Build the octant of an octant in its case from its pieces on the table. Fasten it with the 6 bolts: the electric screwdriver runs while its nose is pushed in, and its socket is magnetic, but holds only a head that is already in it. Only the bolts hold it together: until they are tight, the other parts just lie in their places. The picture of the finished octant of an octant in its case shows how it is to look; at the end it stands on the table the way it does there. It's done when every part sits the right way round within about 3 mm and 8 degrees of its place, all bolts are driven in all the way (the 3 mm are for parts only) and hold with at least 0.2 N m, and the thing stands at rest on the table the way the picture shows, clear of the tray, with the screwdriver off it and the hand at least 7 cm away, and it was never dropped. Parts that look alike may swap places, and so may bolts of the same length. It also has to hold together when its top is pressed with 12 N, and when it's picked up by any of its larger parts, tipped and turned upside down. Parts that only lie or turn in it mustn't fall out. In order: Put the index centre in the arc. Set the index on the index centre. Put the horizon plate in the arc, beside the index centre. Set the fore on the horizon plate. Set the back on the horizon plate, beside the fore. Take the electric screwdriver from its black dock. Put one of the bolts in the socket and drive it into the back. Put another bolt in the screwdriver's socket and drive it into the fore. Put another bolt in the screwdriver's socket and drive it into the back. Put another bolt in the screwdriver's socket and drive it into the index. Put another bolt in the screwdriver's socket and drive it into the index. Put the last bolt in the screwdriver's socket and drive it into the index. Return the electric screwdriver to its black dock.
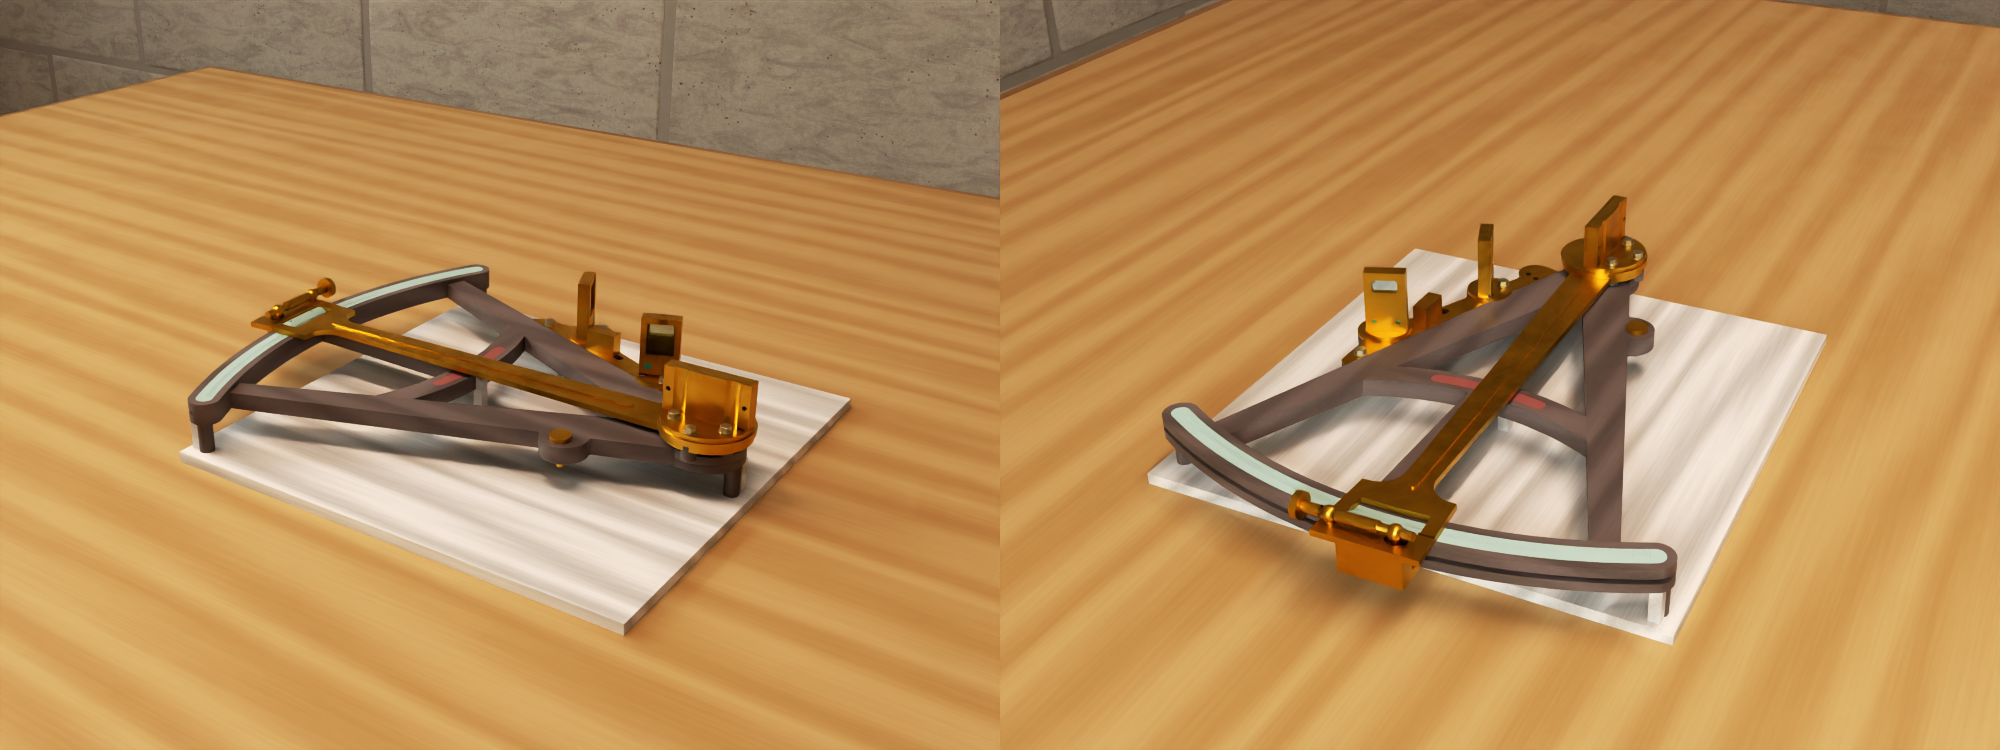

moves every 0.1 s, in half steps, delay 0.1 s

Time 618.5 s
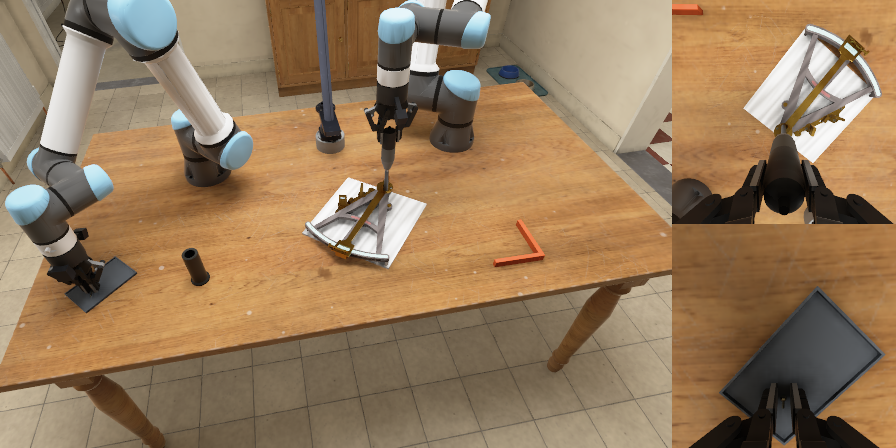C546 R331712399499600499599501515013 L521659480500600500402500481037

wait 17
R500498500
R500492500
R501486494
R502486488
R502490482
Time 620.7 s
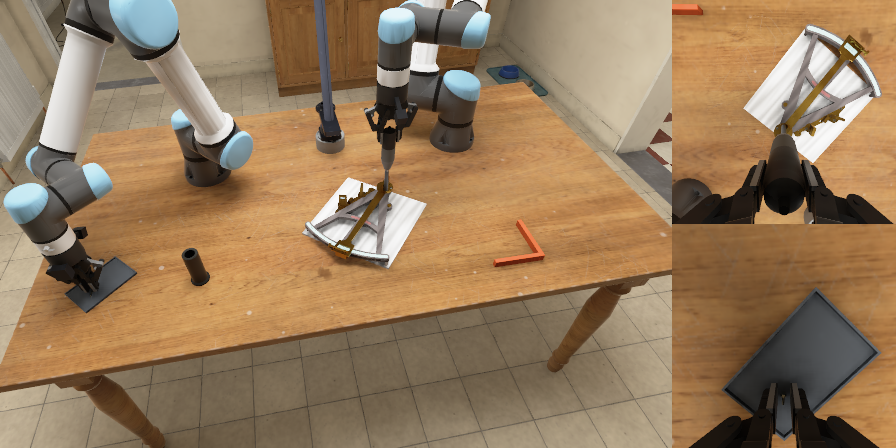C546 R331710399499600499599501515013 L521659480500600500402500481037

R503496478498500500503
R500500482
R500500488
R501500494
R500500498498500500503
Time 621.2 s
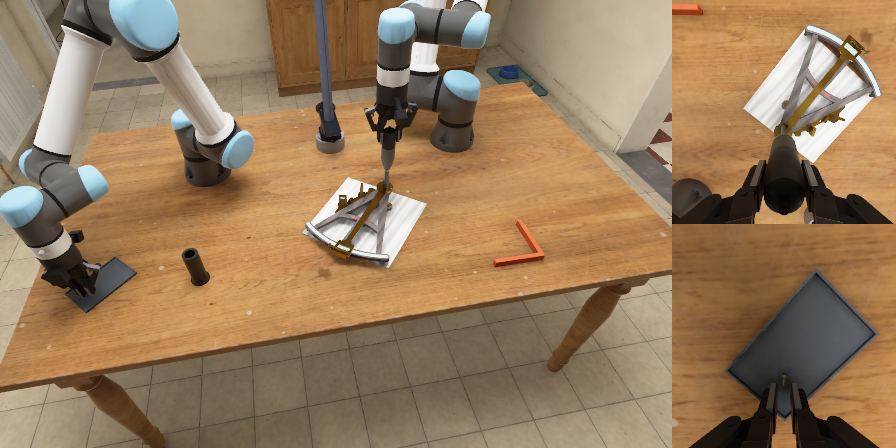C546 R332709394499600498599501515013 L521659480500600500402500481037

R500500500498500500495
hold
hold
R500500500500500500506
hold
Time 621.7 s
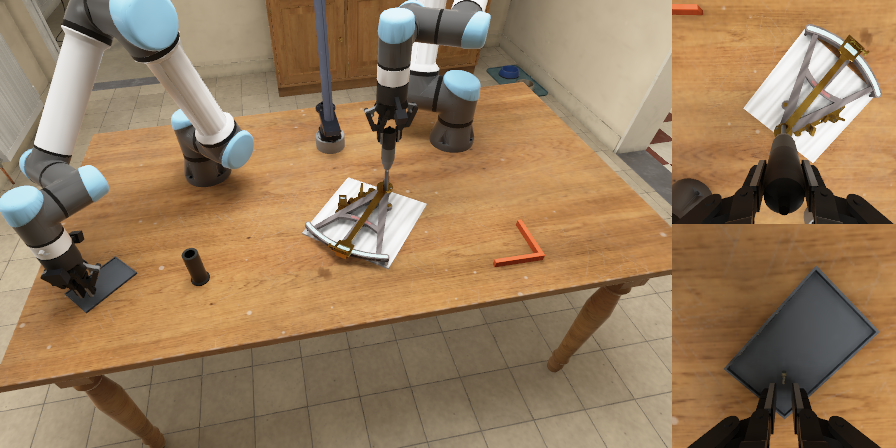C546 R332709394499600497599501515011 L521659480500600500402500481037

hold
hold
hold
hold
hold
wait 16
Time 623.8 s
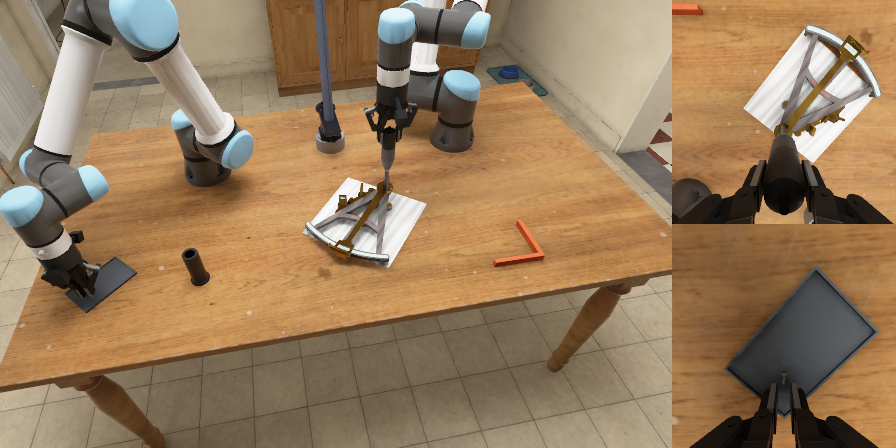C546 R332709394499600497599501515012 L521659480500600500402500481037

hold
hold
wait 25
R500502500500502498500
R498508502502504498500
R498510502502504498500
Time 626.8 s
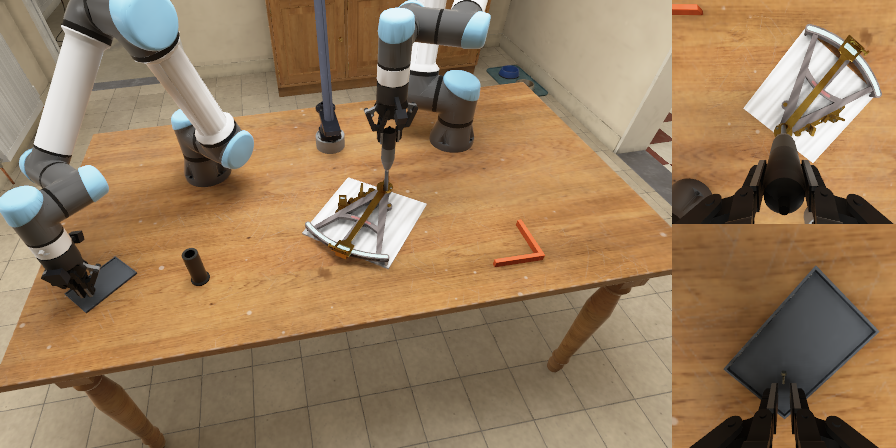C546 R332709394499600497599501514012 L521659480500600500402500481037

R500508500500502500500
R500506500
R500506500
R500506500
R500508500
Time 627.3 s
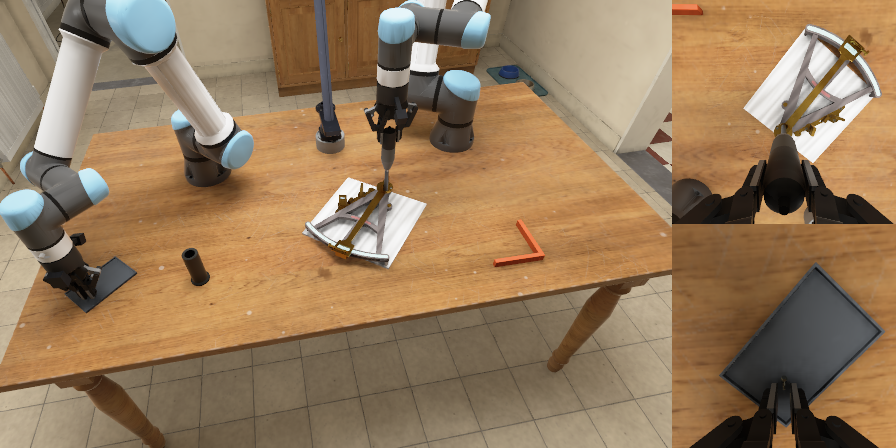C546 R331711394500600498599500512012 L521659480500600500402500481037

R500508500
R500506500
R500500500
hold
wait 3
R500500500500500500488
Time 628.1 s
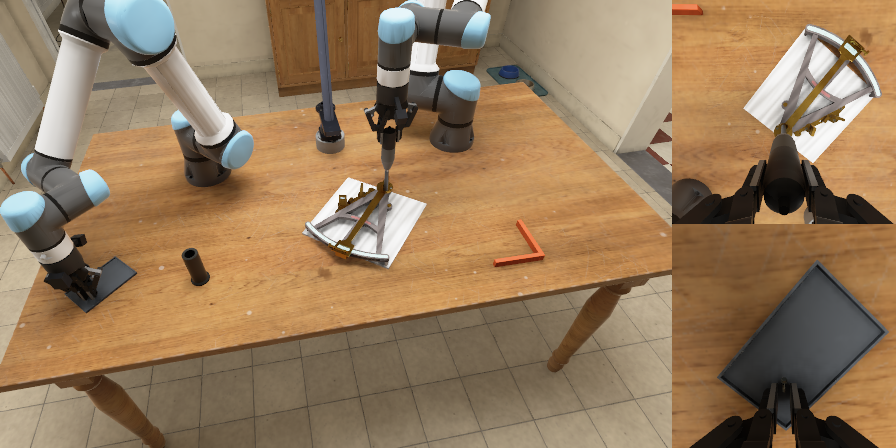C546 R331712394500600498599501512012 L521659480500600500402500481037

hold
hold
hold
hold
hold
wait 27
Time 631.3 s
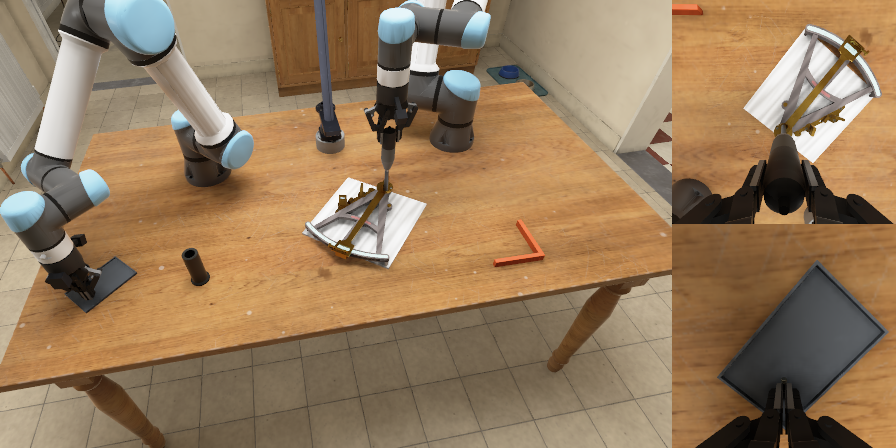C546 R331712394500600498599501512002 L521659480500600500402500481037

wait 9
R500496500 L500502502
R500492500 L500494502
R505484505 L502486500
R513476510 L502480500
R524466517 L502470498
R535464525 L504466499
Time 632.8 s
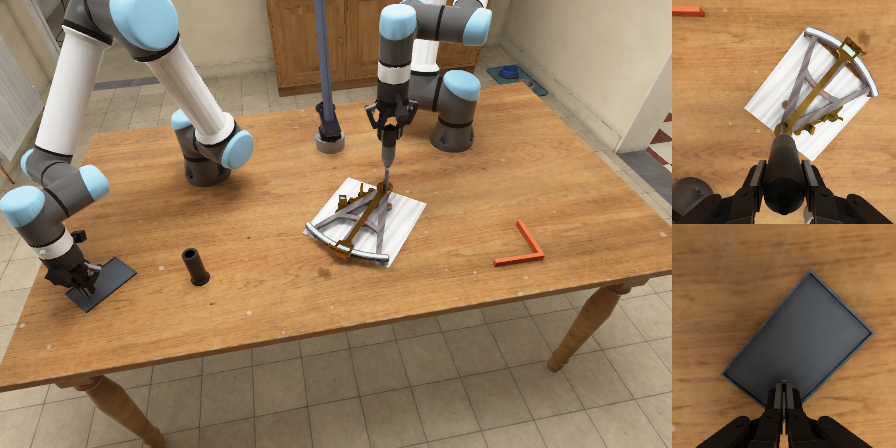C546 R333709395500600498599501512002 L521657480500600499402500481037

R550464535 L503464496
R561468545 L497466494
R568470548 L486470486
R572476546 L473474478
R576478547503500496500 L460478470
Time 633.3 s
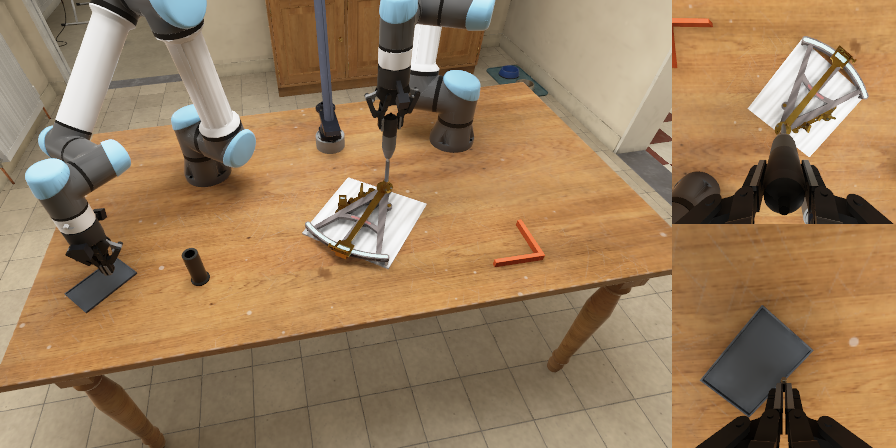C546 R347699405499600497599501512002 L520648478500600499402500481037

R576478547505502493500 L449482463
R576480547510502487500 L436482453
R578484547513504480500 L427480444
R581486543518506474500 L423480441
R585486540522508471500 L419482441
